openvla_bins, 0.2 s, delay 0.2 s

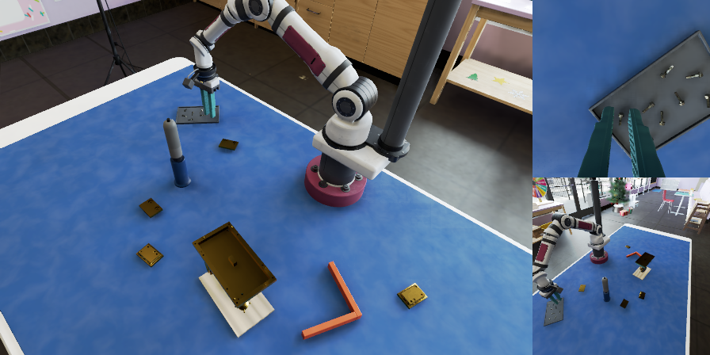R -194 -223 1163, -3 69 73, -80 -45 39, 16. Camera 724, 2 -69 -73

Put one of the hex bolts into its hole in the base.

127 131 130 128 128 128 50
